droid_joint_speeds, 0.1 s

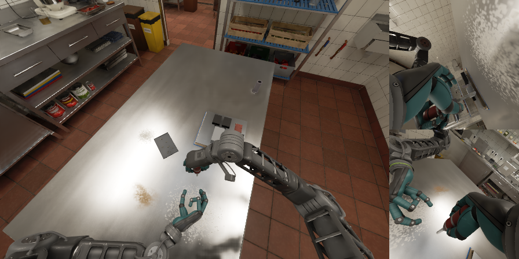R joints 39 31 -50 123 67 -84 -16, 372 -9 930, -2 -5 -100, 6 100 -5, 27, tips 15 25 124, 24 66 125, 5 67 125, -10 43 56. L joints 17 48 -94 136 -65 -53 5, 287 7 864, 97 -3 -24, 3 100 -2, 52, tips 15 -13 124, 23 -80 125, 6 -80 125, -10 -40 66. Torso joints 327. Base. Head 0 58. Camera 228 0 1476, 52 0 -85, 0 -100 0

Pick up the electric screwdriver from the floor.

[0.00, -0.01, -0.01, 0.00, -0.01, 0.00, 0.01, 0.87, 0.000, 0.000, 0.000, 0.000, 0.000, 0.000, 0.000, 0.000, 0.000, 0.000, 0.000, 0.000, 0.00, 0.21, 0.30, 0.12, 0.34, -0.09, 0.45, 0.46, 0.000, 0.000, 0.000, 0.000, 0.000, 0.000, 0.000, 0.000, 0.000, 0.000, 0.000, 0.000, 0.000, 0.000, 0.000, 0.00, 0.00, 0.00]
